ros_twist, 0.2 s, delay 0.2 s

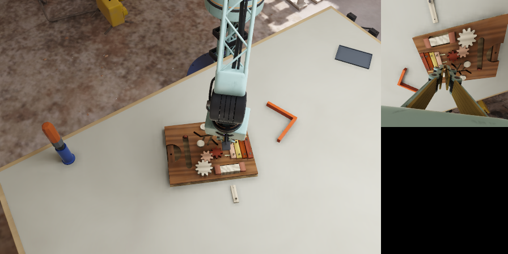R 641 -513 101, -21 23 -95, -71 -70 -1, 6. Base. Camera 1098 -937 1103, -47 29 -83, 54 84 -1

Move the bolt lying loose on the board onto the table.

twist: {linear: {x: 0.062, y: 0.008, z: 0.017}, angular: {x: -0.03, y: -0.19, z: 0.65}}
gripper: {position: 0.003}
cmd_vel: {linear: {x: 0.000, y: 0.000}, angular: {z: 0.00}}
